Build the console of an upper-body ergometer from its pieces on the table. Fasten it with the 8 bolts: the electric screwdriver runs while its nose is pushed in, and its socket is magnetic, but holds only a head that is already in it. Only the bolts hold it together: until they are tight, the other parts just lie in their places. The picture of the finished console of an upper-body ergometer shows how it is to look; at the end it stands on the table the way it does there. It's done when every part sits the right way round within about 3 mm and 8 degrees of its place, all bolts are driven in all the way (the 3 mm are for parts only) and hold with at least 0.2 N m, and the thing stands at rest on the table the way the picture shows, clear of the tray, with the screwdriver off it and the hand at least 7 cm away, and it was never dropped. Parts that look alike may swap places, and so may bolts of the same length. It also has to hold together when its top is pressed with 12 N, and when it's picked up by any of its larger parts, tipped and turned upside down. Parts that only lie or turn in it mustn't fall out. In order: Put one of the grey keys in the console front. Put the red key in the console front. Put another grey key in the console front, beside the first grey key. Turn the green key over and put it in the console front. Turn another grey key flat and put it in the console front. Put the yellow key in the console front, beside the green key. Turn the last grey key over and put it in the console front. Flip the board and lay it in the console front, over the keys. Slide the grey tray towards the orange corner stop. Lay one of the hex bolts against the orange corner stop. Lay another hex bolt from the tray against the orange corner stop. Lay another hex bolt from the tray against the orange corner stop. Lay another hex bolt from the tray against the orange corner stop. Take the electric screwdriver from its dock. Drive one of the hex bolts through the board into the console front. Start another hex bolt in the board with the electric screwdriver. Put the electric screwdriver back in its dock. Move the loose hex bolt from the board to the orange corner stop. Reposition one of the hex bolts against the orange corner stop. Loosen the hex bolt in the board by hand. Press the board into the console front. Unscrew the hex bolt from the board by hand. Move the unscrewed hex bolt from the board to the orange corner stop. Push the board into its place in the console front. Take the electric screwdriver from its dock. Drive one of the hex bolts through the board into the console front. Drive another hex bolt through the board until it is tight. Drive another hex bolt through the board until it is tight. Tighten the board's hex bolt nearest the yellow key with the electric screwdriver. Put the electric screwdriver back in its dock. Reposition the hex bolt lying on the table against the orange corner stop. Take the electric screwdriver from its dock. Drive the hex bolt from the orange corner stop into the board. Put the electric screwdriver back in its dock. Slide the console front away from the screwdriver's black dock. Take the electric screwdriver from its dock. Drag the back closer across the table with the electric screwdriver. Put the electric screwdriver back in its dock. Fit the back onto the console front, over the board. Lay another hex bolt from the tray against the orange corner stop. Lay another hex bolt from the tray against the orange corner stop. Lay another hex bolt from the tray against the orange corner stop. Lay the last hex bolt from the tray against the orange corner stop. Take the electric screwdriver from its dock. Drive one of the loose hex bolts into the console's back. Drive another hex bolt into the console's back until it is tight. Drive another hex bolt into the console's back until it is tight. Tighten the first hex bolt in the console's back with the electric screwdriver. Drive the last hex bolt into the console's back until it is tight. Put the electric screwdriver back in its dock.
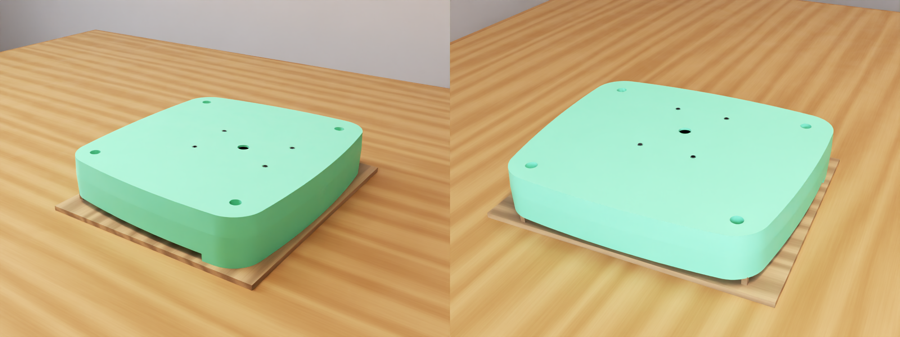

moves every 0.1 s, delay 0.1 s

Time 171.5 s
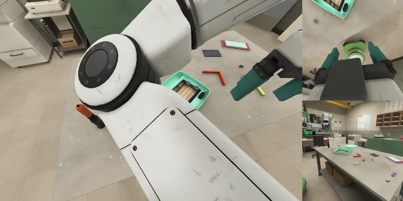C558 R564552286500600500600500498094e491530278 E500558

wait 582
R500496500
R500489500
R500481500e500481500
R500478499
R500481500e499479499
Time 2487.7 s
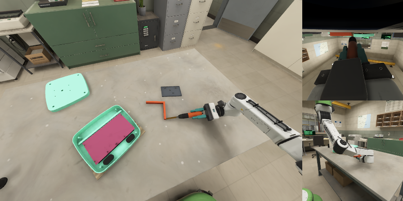C556 R562639317404527496509518402030e623584244 E480556

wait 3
R500500500
R504498500
R511496500
R518494500
R519494501
R518495501
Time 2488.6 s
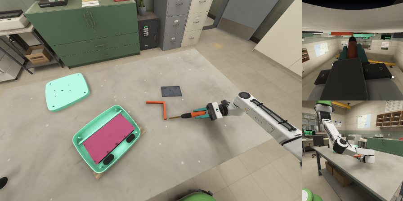C556 R568638318404528496509518402030e625582244 E480556

R513497501
hold
hold
R500498500
R500498500500500501500
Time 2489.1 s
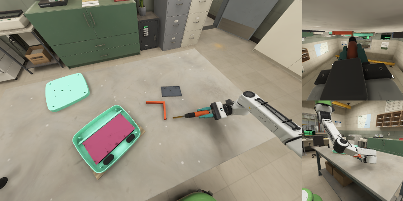C556 R571637318404528496510518402030e625581244 E480556

hold
hold
hold
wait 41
R497500498496502501500
R493501495493505501500
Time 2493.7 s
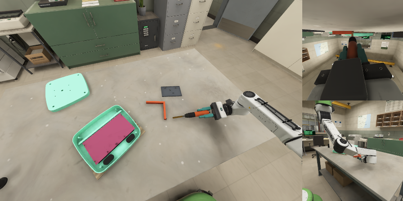C556 R571637318404528496509517402030e625581244 E480556

R490501494491507501500
R489501493490508500500e505499486
R490501494490508500500
R491500494490507501500
R491500494491506501500
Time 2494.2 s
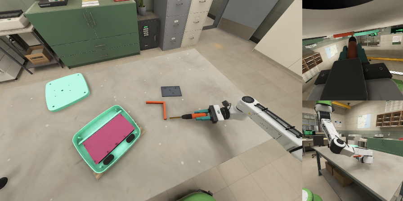C556 R566638315404528504496501400030e627581238 E480556

R492500495492505501500
R496499497
hold
R500499499500501500500
hold
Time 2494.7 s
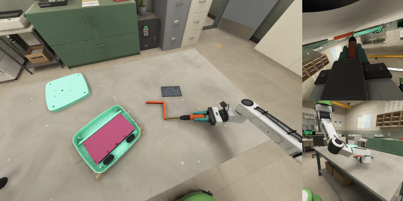C556 R564638313404528507490492401030e628581234 E480556

R500499500
hold
hold
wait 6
R500500499
R500501499
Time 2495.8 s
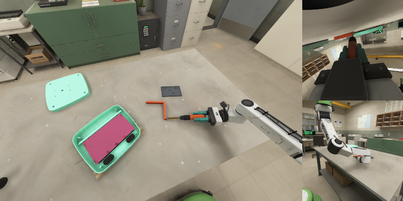C556 R564638313404528508490492401030e628581234 E480556

R500502499
R500502500
R500502500
R500499500
hold
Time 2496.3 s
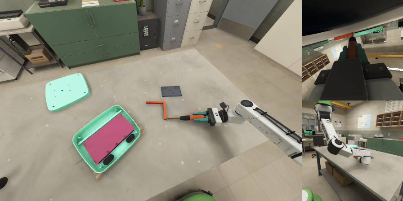C556 R564639313404527508490492401030e627582234 E480556

hold
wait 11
R499500500
R498500500
R497500500
hold
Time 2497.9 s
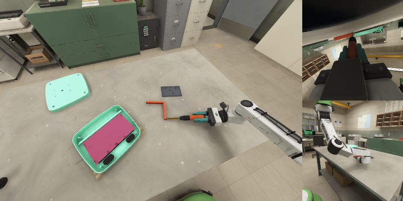C556 R563639313404527508490492401030e627582234 E480556

R498500500
R498500500
R498500500
hold
hold
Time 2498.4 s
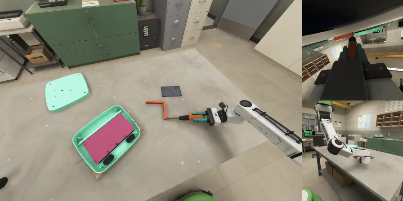C556 R562639313404527508490492401030e627582234 E480556

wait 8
R499500499
R498500500
R497500500
hold
R498500499
hold
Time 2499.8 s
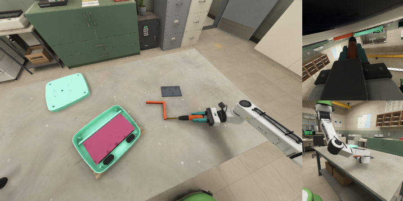C556 R562639313404527508490492401030e627582234 E480556

R498500500
hold
hold
hold
hold
R502499499
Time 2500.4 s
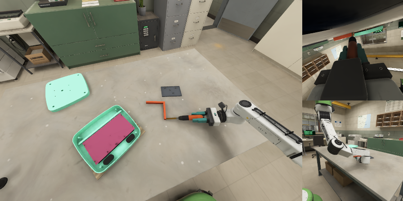C556 R562639313404527508490492401030e627582234 E480556

R507497499
R514495498
R519494498
R519495499
R516496499
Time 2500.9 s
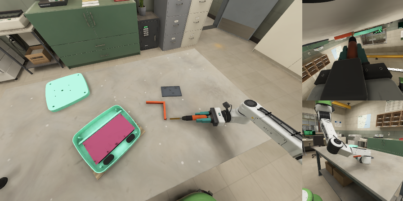C556 R568638312404528508490492401030e628581233 E480556

R510497500
hold
hold
hold
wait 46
R498500499504499500500
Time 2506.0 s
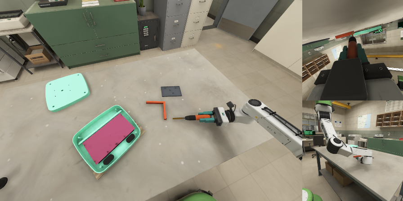C556 R571637312404528508490492401030e629580232 E480556

R493500497511499499500
R489501496517499499500
R486501495520498499500
R486501495520498498500
R488500495518498498500e495507486
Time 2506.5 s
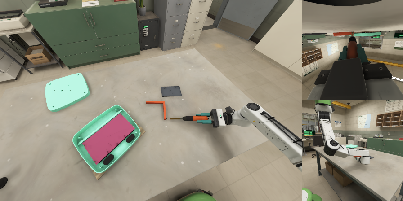C556 R566638310405528513493521402030e626585225 E480556

R492500497512499499500
hold
R499499500502500501500
hold
hold
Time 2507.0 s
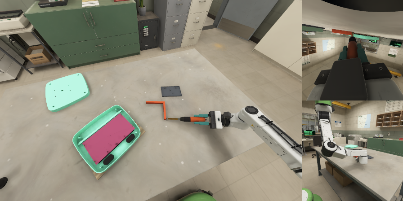C556 R564638310405528515494532405030e625586223 E480556

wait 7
R501500499
R501501499
R500502500
hold
R500501500
R500501500
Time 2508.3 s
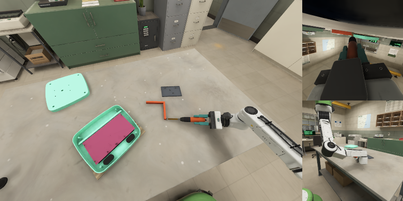C556 R564639310405527515494532405030e625587223 E480556

R500502500
R500499500
hold
hold
hold
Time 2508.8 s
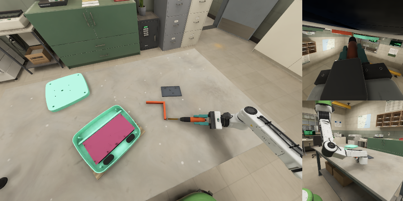C556 R564639310405527515494532405030e624587223 E480556

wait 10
R499501500
R498501500
R497501500
R497500500
R497500501
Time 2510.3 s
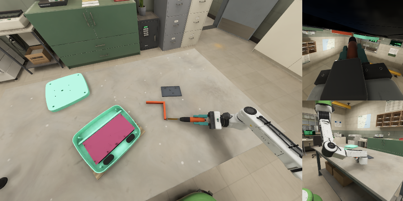C556 R563640310405526516493532405030e624587223 E480556

R498500501
hold
hold
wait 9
R499500500
R498500500
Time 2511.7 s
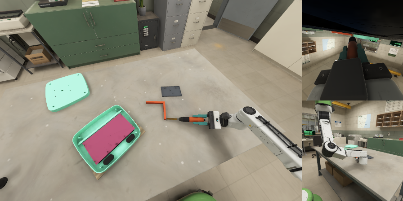C556 R562640310405526515493532405030e624587223 E480556

R497500500
R497501500
hold
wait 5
R501500500
R505498500
